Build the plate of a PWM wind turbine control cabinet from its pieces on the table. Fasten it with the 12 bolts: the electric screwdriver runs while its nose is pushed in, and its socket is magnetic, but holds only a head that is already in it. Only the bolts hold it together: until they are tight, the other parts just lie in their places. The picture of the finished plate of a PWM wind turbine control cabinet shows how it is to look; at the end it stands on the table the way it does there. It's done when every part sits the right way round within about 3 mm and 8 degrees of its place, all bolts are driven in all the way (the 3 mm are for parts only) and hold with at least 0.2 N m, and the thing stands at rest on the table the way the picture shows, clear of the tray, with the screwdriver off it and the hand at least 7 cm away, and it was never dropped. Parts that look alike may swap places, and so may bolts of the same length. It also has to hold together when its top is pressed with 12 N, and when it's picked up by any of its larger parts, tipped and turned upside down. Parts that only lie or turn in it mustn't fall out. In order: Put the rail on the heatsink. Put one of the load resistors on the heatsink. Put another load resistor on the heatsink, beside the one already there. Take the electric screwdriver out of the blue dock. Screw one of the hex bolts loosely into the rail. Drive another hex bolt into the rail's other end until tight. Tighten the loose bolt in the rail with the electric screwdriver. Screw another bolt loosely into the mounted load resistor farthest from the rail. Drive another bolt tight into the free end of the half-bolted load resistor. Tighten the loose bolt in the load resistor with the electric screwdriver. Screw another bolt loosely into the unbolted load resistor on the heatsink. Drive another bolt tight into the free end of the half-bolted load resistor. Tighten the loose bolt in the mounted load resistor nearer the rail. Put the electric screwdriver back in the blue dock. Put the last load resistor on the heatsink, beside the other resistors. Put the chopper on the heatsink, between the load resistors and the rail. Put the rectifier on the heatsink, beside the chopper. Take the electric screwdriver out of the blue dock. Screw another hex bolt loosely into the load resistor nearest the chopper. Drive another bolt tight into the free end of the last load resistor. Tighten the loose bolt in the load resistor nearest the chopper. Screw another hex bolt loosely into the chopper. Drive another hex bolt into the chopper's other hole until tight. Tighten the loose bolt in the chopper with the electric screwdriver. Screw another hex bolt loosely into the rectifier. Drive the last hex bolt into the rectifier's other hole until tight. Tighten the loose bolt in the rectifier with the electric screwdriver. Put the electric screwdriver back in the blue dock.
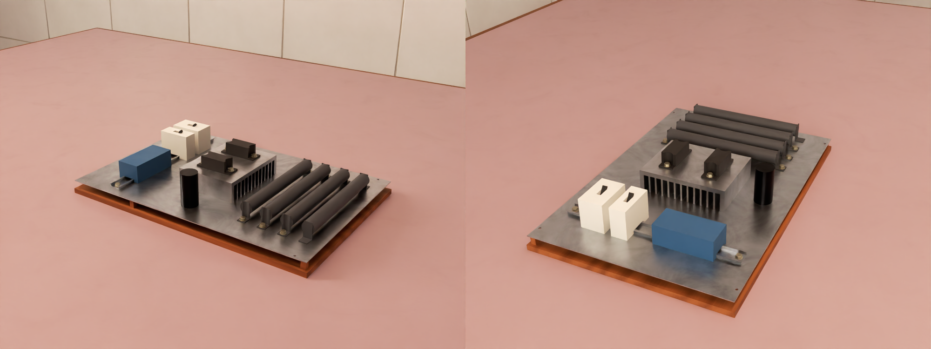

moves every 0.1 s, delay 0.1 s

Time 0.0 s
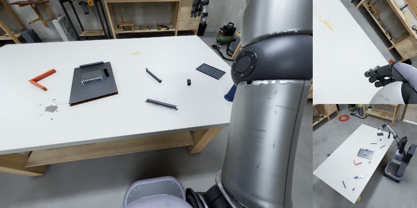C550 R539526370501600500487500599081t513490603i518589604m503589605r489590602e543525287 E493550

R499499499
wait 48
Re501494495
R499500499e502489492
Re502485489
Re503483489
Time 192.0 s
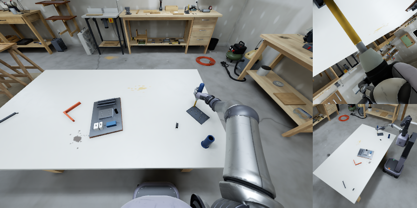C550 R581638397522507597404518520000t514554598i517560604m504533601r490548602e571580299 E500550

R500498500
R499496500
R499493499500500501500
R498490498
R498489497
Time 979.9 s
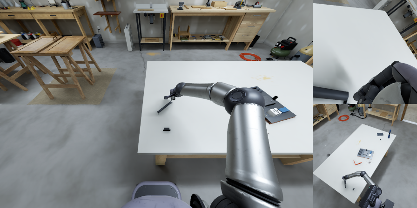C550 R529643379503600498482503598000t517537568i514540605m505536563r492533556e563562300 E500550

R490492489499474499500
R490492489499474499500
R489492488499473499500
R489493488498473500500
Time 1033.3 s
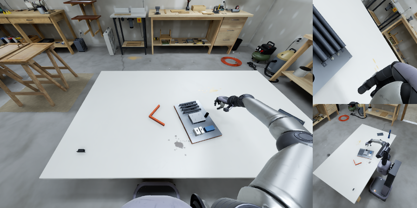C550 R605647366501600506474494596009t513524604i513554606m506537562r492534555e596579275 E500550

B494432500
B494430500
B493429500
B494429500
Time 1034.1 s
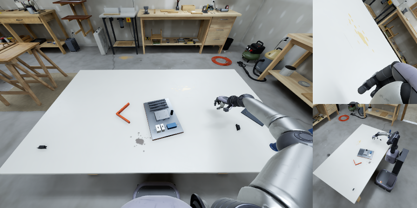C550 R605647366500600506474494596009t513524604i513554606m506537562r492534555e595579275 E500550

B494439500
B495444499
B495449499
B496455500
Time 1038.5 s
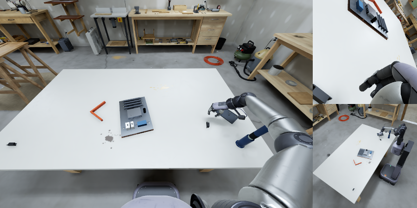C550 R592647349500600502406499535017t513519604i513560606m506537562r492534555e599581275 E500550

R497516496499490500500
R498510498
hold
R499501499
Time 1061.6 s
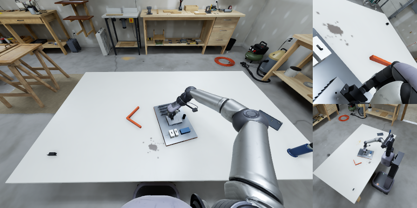C550 R526650349498600500403498474005t512526604i513551606m505538553r492536547e577581296 E500550

R499503499
R499505499
R499506499
R499507499
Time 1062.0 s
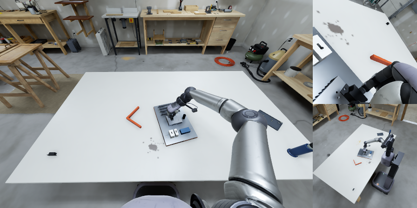C550 R526651349498600500403498474005t512526604i513551606m505538553r492536547e577582296 E500550

R499507499
R499507498
R499506499
R499505499
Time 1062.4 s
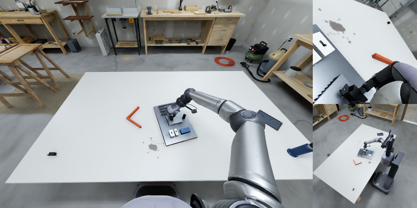C550 R526654349498600500403498474005t512526604i513551606m505538553r492536547e576583296 E500550

R498503499
hold
hold
hold
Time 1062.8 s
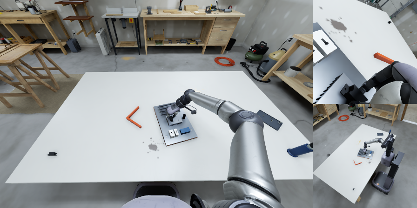C550 R526655349498600500403498474005t512526604i513551606m505538553r492536547e576584296 E500550

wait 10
R499500500
hold
R500501499
R500501499
R500502499
hold
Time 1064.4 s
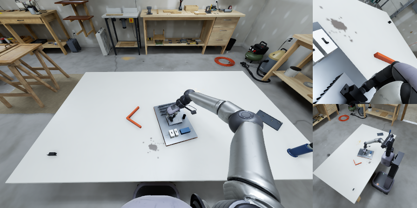C550 R526656349498600500403498474005t512526604i513551606m505538553r492536547e576584296 E500550

R499501499
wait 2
R499500499499500500500t501504499i501496499
Rt500499500i500499500
Rt500498500i500501500
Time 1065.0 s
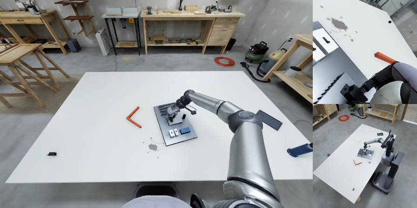C550 R526656349498600500403498474005t512526604i513551606m505538553r492536547e576584296 E500550

R499500499500500500500t500497500i500503500
Rt500496500i499504500
Rt500494500i499507500m500500502r500499502
Rt500497500m500500505r500499504
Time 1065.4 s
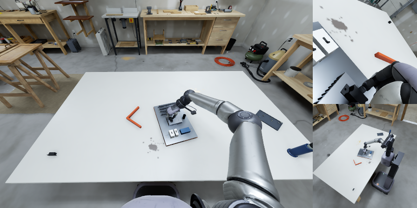C550 R526656349498600499403498474010t512523604i513554606m505538553r492536547e575584296 E500550

Ri500503499r500499504
Rm500500505r500499505
Rm500499504r500499504
Rm500499504r500499504
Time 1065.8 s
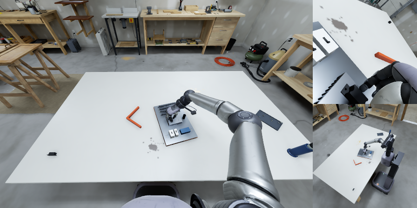C550 R526656349498600499403498474015t512520604i512558605m505538558r492535551e575584296 E500550

hold
R500499500
Rr500500501
R500497500
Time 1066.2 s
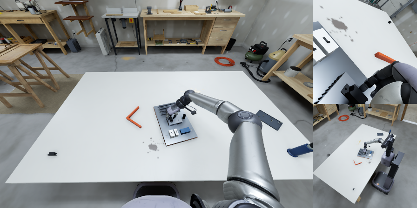C550 R526656349498600499403498474015t512520604i512559605m505537562r492534555e575584296 E500550

R499495500
R499492500
R499490499
R499486499
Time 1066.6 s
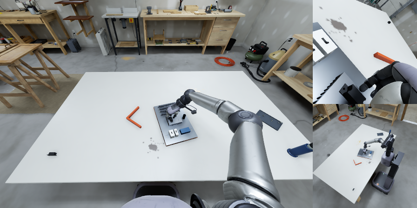C550 R526655349498600499403498474015t512520604i512559605m505537562r492534555e575584296 E500550

R499480500
R498475504
R496472508
R495474510
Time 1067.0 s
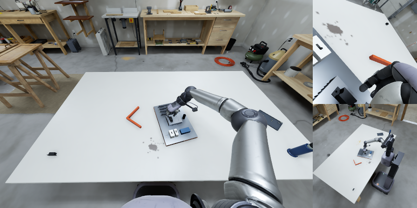C550 R526649350498600500403498474015t512520604i512559605m505537562r492534555e576581296 E500550

R496480509
R498487506
hold
hold
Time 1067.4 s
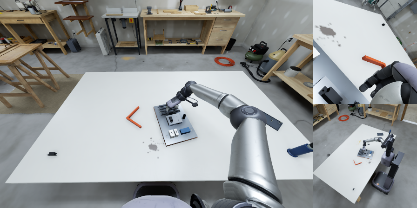C550 R525643352498600499403498474015t512520604i512559605m505537562r492534555e575578297 E500550

hold
hold
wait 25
B499503500
B498510500
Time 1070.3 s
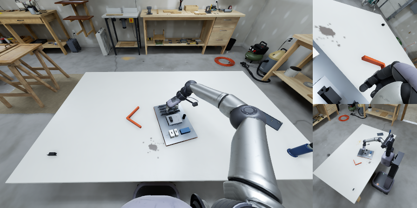C550 R525643353498600499403498474015t512520604i512559605m505537562r492534555e574578297 E500550

B497520500
B495530500
B493539500
B491547500
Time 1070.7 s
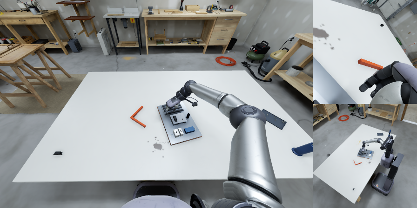C550 R525643352498600499403498474015t512520604i512559605m505537562r492534555e575578297 E500550

B490554500
B490559500
B489563499
B488566499
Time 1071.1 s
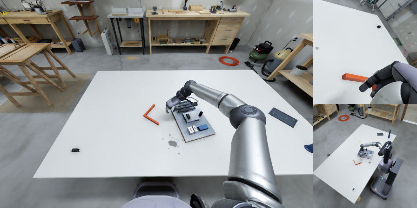C550 R525643353498600500403498474015t512520604i512559605m505537562r492534555e577578298 E500550

R499499499 B488567500
B488566500
B489564500
B490560500
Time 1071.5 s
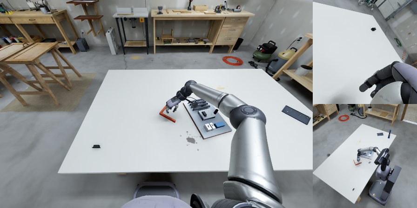C550 R525643353498600499403498474015t512520604i512559605m505537562r492534555e578578298 E500550

B490555500
B491548500
B493540500
B495532499
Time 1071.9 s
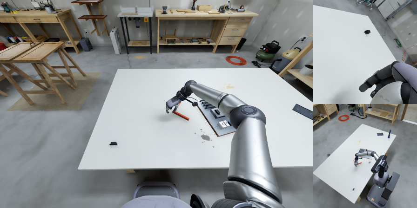C550 R526643353498600500403498474015t512520604i512559605m505537562r492534555e577578298 E500550

B496522499
B498512500
B499507501
B500513500
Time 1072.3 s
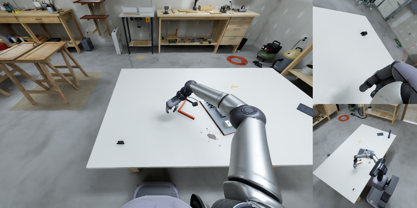C550 R526643353498600500403498474015t512520604i512559605m505537562r492534555e575578297 E500550

B500526500
B500540500
B499551500
B499557499
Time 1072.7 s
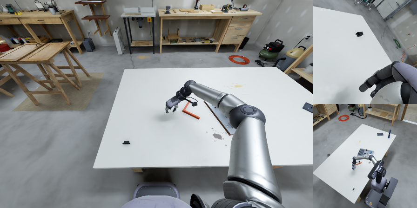C550 R524643353498600499403498474015t512520604i512559605m505537562r492534555e576578297 E500550

B499559499
B500557500
B500551500
B500541500
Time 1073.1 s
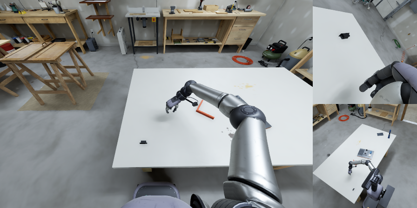C550 R525643353498600500403498474015t512520604i512559605m505537562r492534555e578578297 E500550

B500527500
B500512500
hold
hold
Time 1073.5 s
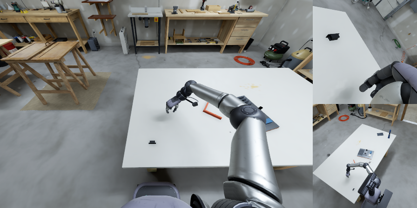C550 R526643353498600499403498474015t512520604i512559605m505537562r492534555e575578297 E500550

hold
hold
hold
hold
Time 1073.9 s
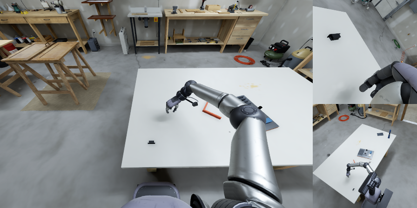C550 R525643353498600499403498474015t512520604i512559605m505537562r492534555e574578297 E500550

hold
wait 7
Rt500499500i500501500
R498499499500499500500
R496500496500497500500
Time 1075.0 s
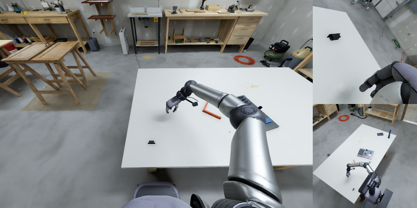C550 R525643353498600499403498474015t512520604i512559605m505537562r492534555e574578297 E500550

R492500491500493500500
R486502484500488500500
R481504479501482500500
R477505475501478499500
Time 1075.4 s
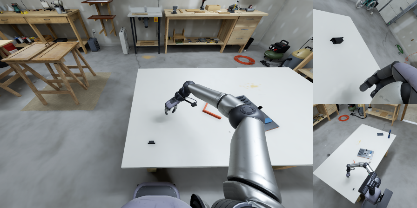C550 R523643350498600499406498466016t512519604i512560605m505537562r492534555e574578298 E500550

R474506473501476499500
R472506472500475499500
R472507471500474500500
R472507470500474500500
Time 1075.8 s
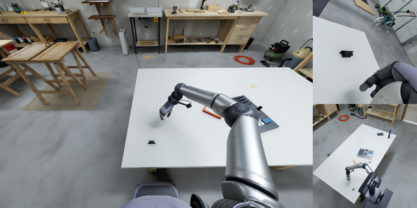C550 R515645342499600500418499443016t512519604i512560605m505537562r492534555e570578299 E500550

R473507469501473500500
R473507469501474500500
R473507470501474500500
R473507470500474500500e479505507
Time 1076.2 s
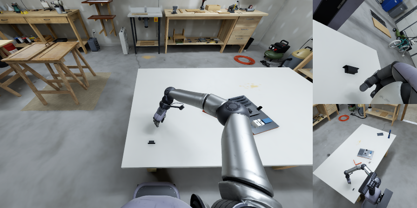C550 R506648333499600500438499422016t512519604i512560605m505537562r492534555e565578302 E500550

R473507470500474500500
R474506470500474500500
R474506470501474500500
R474507470501474500500
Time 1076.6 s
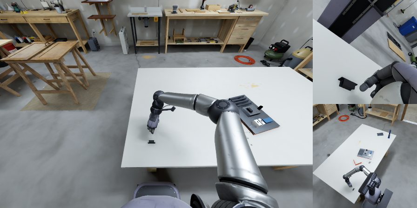C550 R498649323499600500463500407016t512519604i512560605m505537562r492534555e558578304 E500550

R474508471501474500500
R476507474501476500500
R479506478500480500500
R484504483500485500500
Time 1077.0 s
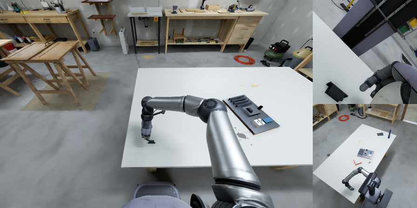C550 R490651315499600501490501401016t512519604i512560605m505537562r492534555e549579305 E500550

R489502489
hold
R497500497500498500500
hold
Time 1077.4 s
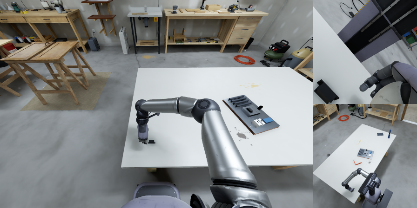C550 R487652312499600501500501400016t512519604i512560605m505537562r492534555e544579306 E500550

hold
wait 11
Rt501504498i500497501
Rt503514489i501491501
Rt505518474i502485500
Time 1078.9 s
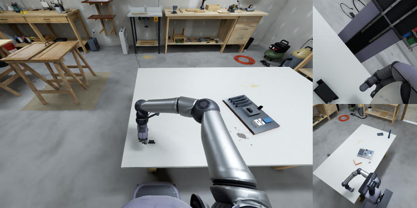C550 R486652312499600501501501400015t512520604i512559605m505537562r492534555e544579306 E500550

Rt504513467i502484499
Rt502505476i501490499
Rt501499487i500495499
Rt501499494i500496499
